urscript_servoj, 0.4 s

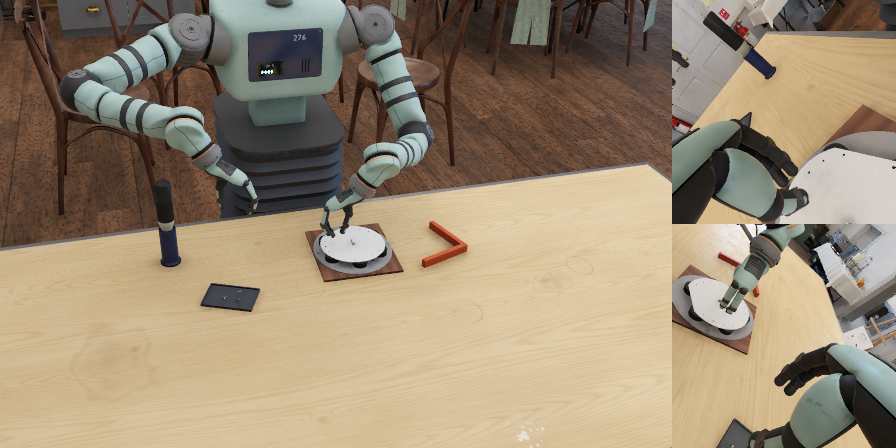R joints 55 71 -52 110 105 -60 2, 475 -193 194, 1 -1 -100, 50 87 0, 46, tips 13 10 105, 20 69 105, 6 69 105. L joints 35 20 -29 94 91 -99 -18, 436 47 70, 2 -1 -100, 3 100 -1, 13, tips 13 -27 104, 17 -52 105, 3 -52 105. Torso joints 265. Base. Camera 1900 -398 1050, -81 24 -53, 28 96 2
servoj([0.9686, 1.2454, -0.9102, 1.9246, 1.8359, -1.0421, 0.0420]) # right
rq_move(109) # right
set_thumb([0.013, 0.010, 0.105]) # right
set_index([0.020, 0.069, 0.105]) # right
set_middle([0.006, 0.069, 0.105]) # right
servoj([0.6175, 0.3547, -0.5036, 1.6477, 1.5911, -1.7336, -0.3161]) # left
rq_move(214) # left
set_thumb([0.013, -0.027, 0.104]) # left
set_index([0.017, -0.052, 0.105]) # left
set_middle([0.003, -0.052, 0.105]) # left
set_torso([0.265])
set_base([0.000, 0.000, 0.0000])

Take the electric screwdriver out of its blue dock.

servoj([0.9741, 1.2424, -0.9129, 1.9296, 1.8284, -1.0449, 0.0547]) # right
servoj([0.6135, 0.3593, -0.5005, 1.6530, 1.5948, -1.7340, -0.3188]) # left
set_base([0.001, -0.103, 0.0003])
